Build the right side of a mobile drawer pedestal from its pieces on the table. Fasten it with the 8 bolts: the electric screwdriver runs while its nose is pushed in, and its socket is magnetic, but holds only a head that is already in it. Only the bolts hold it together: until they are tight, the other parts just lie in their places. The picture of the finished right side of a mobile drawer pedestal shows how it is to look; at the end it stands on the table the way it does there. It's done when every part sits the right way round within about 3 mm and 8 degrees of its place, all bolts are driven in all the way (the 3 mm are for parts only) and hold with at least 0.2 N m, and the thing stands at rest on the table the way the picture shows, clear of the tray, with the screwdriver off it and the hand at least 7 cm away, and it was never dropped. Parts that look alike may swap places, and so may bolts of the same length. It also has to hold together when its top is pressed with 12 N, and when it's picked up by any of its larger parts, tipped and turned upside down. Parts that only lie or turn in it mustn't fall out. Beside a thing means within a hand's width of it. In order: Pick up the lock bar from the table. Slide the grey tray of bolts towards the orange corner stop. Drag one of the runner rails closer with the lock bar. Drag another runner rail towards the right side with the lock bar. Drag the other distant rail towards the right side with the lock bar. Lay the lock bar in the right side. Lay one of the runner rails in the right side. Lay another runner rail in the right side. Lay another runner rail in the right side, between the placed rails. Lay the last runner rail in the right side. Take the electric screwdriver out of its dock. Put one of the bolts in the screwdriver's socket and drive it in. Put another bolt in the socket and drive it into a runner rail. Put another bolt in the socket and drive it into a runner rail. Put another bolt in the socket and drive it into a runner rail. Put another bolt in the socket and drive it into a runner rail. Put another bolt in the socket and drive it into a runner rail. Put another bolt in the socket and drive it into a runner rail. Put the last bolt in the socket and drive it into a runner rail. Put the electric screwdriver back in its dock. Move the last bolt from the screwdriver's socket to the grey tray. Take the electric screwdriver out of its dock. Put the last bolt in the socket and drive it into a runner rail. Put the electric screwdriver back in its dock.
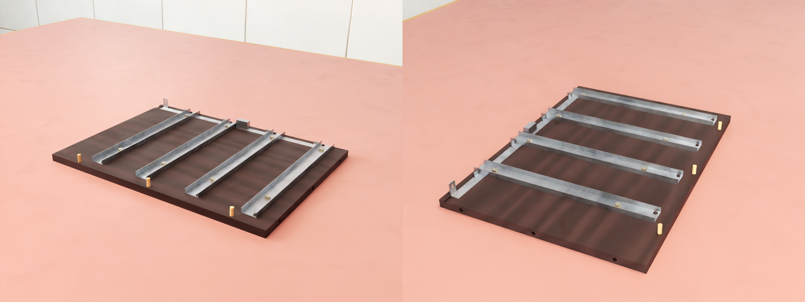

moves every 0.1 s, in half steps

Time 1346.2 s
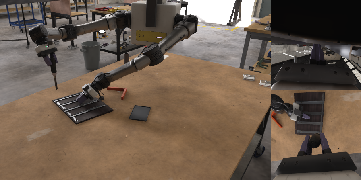C525 R388613573539588474437505422027e389590664 L419668569426559468540500408000e526601587

hold
hold
hold
hold
hold
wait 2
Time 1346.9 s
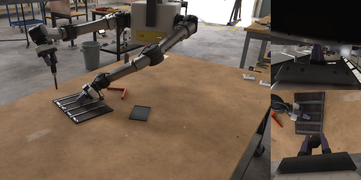C525 R388613573539588474437505422027e389590664 L419668569426559468540500408000e526601587

hold
hold
hold
hold
hold
hold
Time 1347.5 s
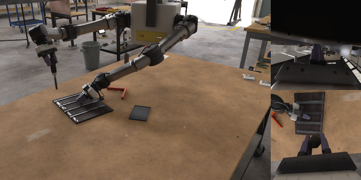C525 R388613573539588474437505422027e389590664 L419668569426559468540500408000e526601587

hold
hold
hold
hold
hold
hold
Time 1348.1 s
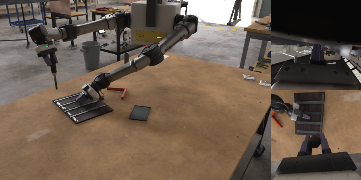C525 R388613573539588474437505422027e389590664 L419668569426559468540500408000e526601587

hold
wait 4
L509530509
L509522509
L509516509
L510508507
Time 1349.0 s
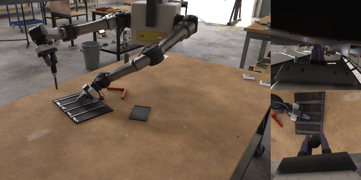C525 R388613574539588474437505422027e389590664 L420668569427560468540500408000e526601586

L507498503
L503482499
L498466499
L498458499
L500460500
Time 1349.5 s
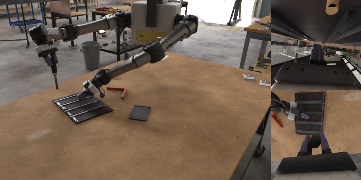C525 R389613574539588474437505422027e389590664 L421663570427561468540500409000e527595583

L500466500
L498478499
L498490499
hold
hold
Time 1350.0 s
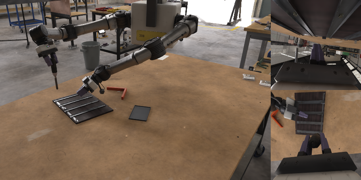C525 R389613574539588474437505422027e389590664 L421657570428561468540500409000e527591582

L500502500
hold
hold
hold
hold
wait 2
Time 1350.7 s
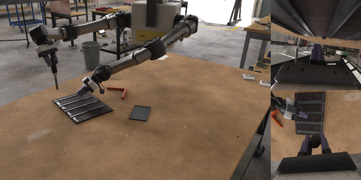C525 R389613574539588474437505422027e389590664 L421657570428561468540500409000e527591582

hold
hold
hold
hold
hold
hold
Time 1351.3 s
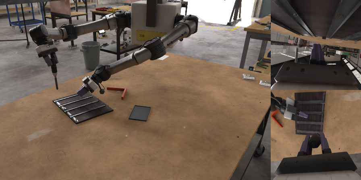C525 R389614574539588474437505422027e389590664 L421657570428561468540500409000e527591582

hold
hold
hold
hold
hold
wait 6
